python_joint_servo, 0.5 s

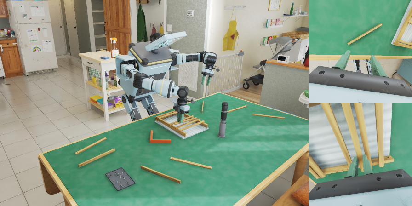R joints 118 21 -98 57 -91 84 129, 656 -209 70, 0 -8 -100, 100 -5 0, 15. L joints 121 74 -84 118 -74 81 42, 440 304 182, 5 -33 -94, -4 -94 33, 60. Torso joints 365. Base. Camera 1703 -1288 804, -72 59 -37, 63 77 0
right.servo_j([2.060, 0.370, -1.709, 0.997, -1.583, 1.473, 2.252])
right.gripper.move(0.015)
left.servo_j([2.117, 1.298, -1.459, 2.065, -1.296, 1.409, 0.735])
left.gripper.move(0.060)
torso.move(0.365)
base.move(0.000, 0.000, 0.000)

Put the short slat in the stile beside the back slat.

right.servo_j([2.055, 0.363, -1.708, 0.975, -1.583, 1.471, 2.239])
right.gripper.move(0.000)
